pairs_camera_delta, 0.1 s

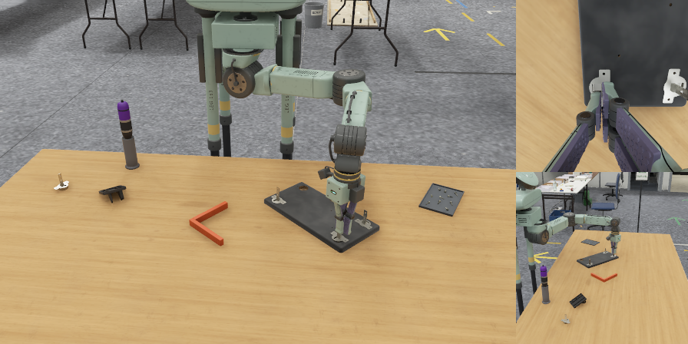R 214 140 1227, 0 87 50, 78 -31 54, 0. Base. Camera 788, -1 -87 -50

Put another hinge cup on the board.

position x=+0 y=+2 z=+0 rotation rx=+0.1 ry=+0.0 rz=-0.1 | base forward=+0 left=+0 turn_left=+0.0
